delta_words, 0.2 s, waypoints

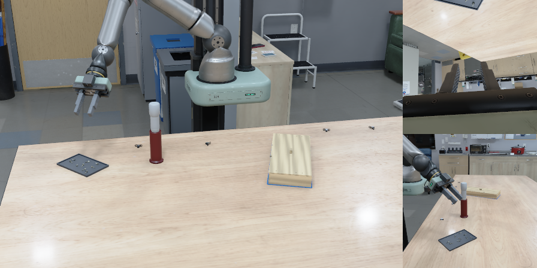R -372 581 1544, -18 61 -77, 97 0 -23, 36. Base. Camera 771, 0 39 92, 100 0 0

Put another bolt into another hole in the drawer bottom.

R left 12 down 45 away 1 tipnear 7 tipleft 2
